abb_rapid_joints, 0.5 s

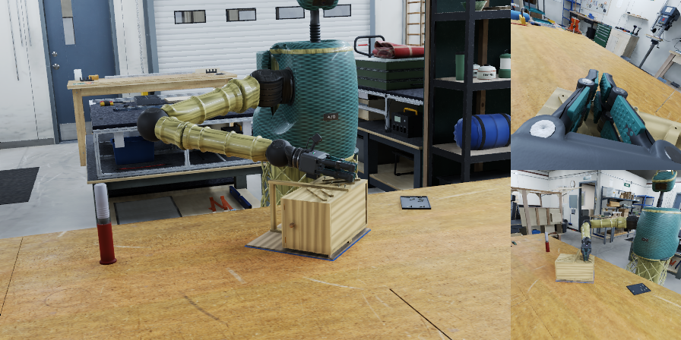R joints 71 67 95 118 -158 -5 -123, 769 -174 198, 67 72 -19, 73 -68 -1, 6. Torso joints 603. Base. Camera 2424 -895 626, -94 25 -22, 26 96 -5
MoveAbsJ [70.5,67.4,94.9,118.1,-158.2,-4.9,-123.3], vmax, fine, tool0;
g_MoveTo 6.1;
Set_torso [603.3];
Set_base [0.0,0.0,0.0];

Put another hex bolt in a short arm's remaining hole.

MoveAbsJ [70.3,67.3,95.0,118.1,-158.3,-5.1,-123.3], vmax, fine, tool0;
g_MoveTo 20.3;
